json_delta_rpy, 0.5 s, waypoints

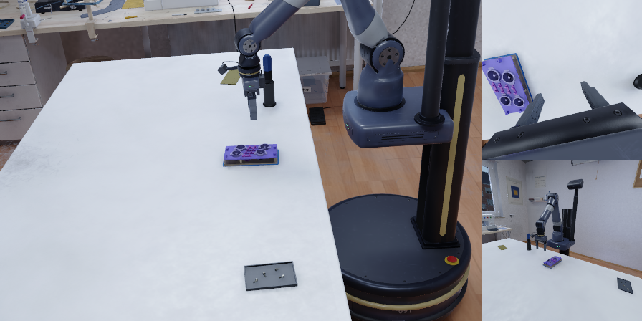R 477 80 90, 0 0 -100, 7 -100 0, 76. Base. Camera 443 1758 900, 4 -86 -51, -100 -1 -8

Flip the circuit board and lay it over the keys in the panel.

{"arm": {"position": {"x": 49.3, "y": -135.0, "z": -12.8}, "rotation": {"roll": -0.1, "pitch": 0.2, "yaw": -32.1}}, "base": {"forward": 0.0, "left": 0.2, "turn_left": 0.0}}
